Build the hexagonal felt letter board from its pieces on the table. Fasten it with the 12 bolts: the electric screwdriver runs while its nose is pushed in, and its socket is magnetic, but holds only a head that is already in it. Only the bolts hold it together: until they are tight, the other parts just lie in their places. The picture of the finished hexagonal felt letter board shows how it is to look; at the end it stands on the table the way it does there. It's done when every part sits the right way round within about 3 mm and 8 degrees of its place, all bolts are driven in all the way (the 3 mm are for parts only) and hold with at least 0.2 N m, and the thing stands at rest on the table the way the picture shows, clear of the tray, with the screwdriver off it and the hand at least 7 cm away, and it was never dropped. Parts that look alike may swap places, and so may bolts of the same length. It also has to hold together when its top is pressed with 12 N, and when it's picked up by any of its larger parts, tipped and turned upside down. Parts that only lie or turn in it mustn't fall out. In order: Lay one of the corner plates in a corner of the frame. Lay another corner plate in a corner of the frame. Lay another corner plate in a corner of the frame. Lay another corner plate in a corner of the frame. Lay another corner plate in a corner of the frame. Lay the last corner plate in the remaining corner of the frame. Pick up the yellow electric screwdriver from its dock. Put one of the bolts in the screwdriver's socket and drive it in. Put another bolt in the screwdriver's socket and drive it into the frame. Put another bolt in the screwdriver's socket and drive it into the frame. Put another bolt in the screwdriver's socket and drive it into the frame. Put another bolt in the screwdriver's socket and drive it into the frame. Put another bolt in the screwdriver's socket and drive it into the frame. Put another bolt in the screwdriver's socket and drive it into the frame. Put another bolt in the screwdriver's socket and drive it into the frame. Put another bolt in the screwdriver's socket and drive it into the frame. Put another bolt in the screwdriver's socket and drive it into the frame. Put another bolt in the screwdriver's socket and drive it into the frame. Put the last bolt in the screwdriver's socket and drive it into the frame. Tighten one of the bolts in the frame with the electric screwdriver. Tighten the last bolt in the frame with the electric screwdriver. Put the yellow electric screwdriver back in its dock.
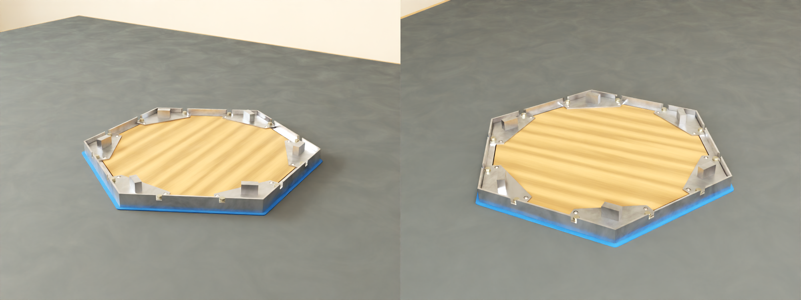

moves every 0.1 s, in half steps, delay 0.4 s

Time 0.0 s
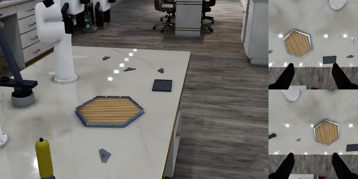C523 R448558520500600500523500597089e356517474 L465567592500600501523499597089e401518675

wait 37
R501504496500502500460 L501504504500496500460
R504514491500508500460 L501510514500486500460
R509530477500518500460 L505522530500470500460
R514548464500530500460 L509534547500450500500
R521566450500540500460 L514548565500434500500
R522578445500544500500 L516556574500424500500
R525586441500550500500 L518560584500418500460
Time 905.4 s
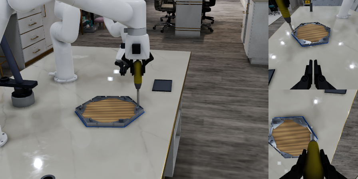C523 R503611559501600498600499493034e405531518 L483634619481552417403501523004e427520666

hold
hold
hold
hold
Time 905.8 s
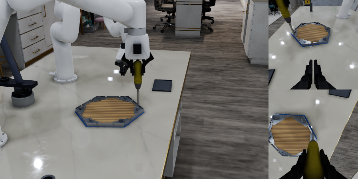C523 R503611559501600498600499500034e405531518 L483634619481552417403501523004e427520666

hold
R498496500500530500500
R498496500500574500500
R499496502500604500500
R499496502500612500500
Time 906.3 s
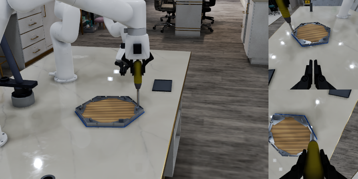C523 R503611559501600498600499500034e405531518 L483634619481552417403501523004e427520666

R499496502500614500500
R499496502500610500500
R500496502500612502500e495508520
R500496502500612500500
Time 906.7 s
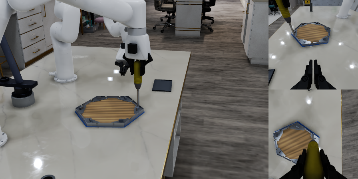C523 R503611559501600498578498438034e404532520 L483634619481552417403501523004e427520666

R499496502500612500500
R498496500500610500500
R500496500502614500500
R500496500500612502500
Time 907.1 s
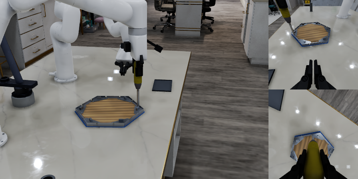C523 R503611558499600498517498401034e404533523 L483634619481552417403501523004e427520666

R500496502500612502500e493508520
R499496502500612500500
R499498502500612500500
R500498502500610502500
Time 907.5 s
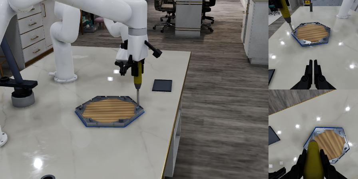C523 R503611558498600500431498427034e403534527 L483634619481552417403501523004e427520666

R502498500502612501500
R500498500500612502500
R498498500500582500500
R498498500500540500500
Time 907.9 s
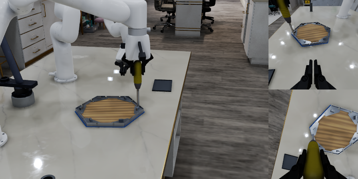C523 R502611558499600501400499501034e401536531 L483634619481552417403501523004e427520666

R500498500502510501500
hold
hold
hold
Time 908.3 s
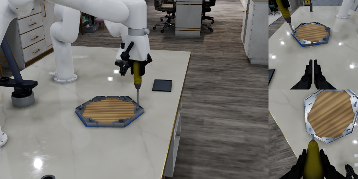C523 R502611559500600501417499556034e399536533 L483634619481552417403501523004e427520666

hold
hold
hold
hold
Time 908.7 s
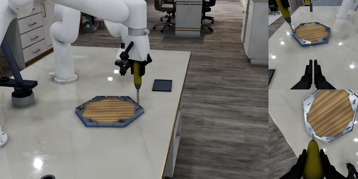C523 R502611559500600501418499557034e400537533 L483634619481552417403501523004e427520666

hold
hold
hold
hold
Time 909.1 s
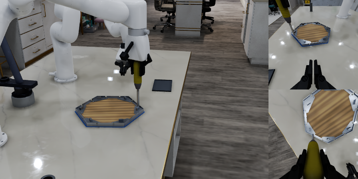C523 R502611559500600502418499557034e400537533 L483634619481552417403501523004e427520666

hold
hold
hold
hold
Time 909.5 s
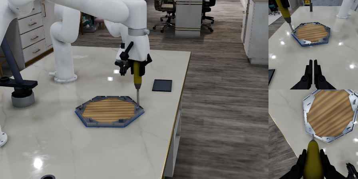C523 R502611559500600502418499557034e400537533 L483634619481552417403501523004e427520666

hold
hold
hold
hold
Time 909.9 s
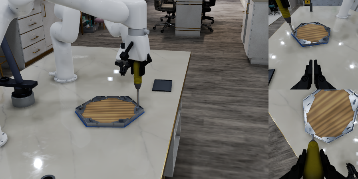C523 R502611559500600502418499557034e400537533 L483634619481552417403501523004e427520666

hold
hold
hold
hold
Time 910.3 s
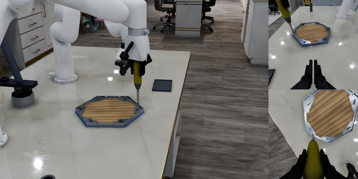C523 R502611559500600502418499557034e400537533 L483634619481552417403501523004e427520666

hold
hold
hold
hold
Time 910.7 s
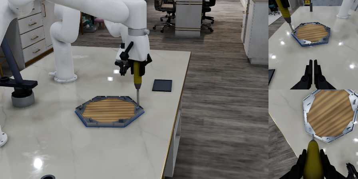C523 R502611559500600502418499557034e400537533 L483634619481552417403501523004e427520666

hold
hold
hold
hold
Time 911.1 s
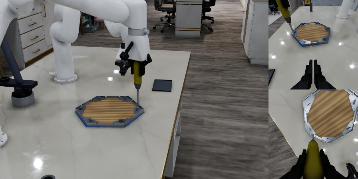C523 R502611559500600502418499557034e400537533 L483634619481552417403501523004e427520666

hold
hold
hold
hold
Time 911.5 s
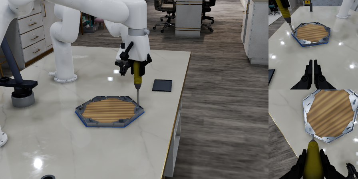C523 R502611559500600502418499557034e400537533 L483634619481552417403501523004e427520666

hold
hold
hold
hold
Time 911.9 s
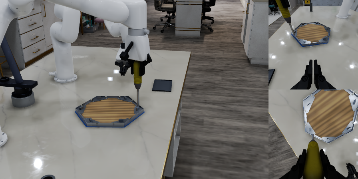C523 R502611559500600502418499557034e400537533 L483634619481552417403501523004e427520666

hold
hold
hold
R498496500
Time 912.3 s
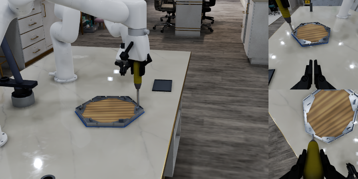C523 R502611559500600501418499557034e400537533 L483634619481552417403501523004e427520666

R500492500
R500490498
R502488500500472502500
R500488500500428502500e506498492
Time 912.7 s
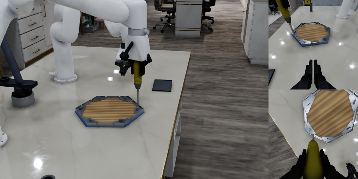C523 R502611559500600502418499557034e400536533 L483634619481552417403501523004e427520666

R500494498500402500500
R500496498500394500500
R500496498500390500500
R500498500500392500500
